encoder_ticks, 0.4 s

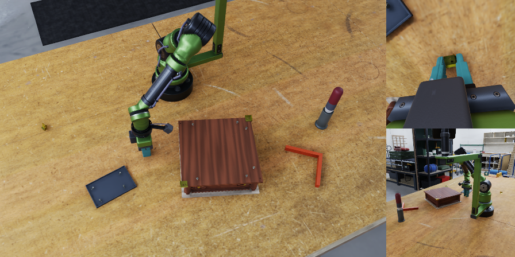R joints -10 40 -59 124 37 52 6, 263 -211 19, 0 0 -100, -98 20 0, 23. Camera 943 -341 1097, -53 24 -81, 41 91 1
1929,2502,1382,3463,2470,2643,2115,23

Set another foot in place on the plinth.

1921,2494,1372,3463,2456,2650,2120,0
